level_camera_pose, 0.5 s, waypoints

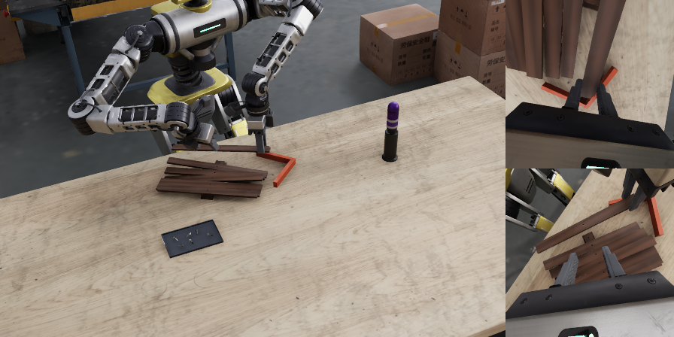R -203 1009 1511, 23 82 53, 91 0 -41, 46. L -45 1069 1578, 3 100 -2, 19 2 98, 27. Base. Camera 1139, -4 59 81, 100 7 0
R449752628523582553591500459046 L489767645503600498519502598027 B500500500

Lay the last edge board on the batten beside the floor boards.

R449752628523582553591500460046 L487774640504600499520500598015
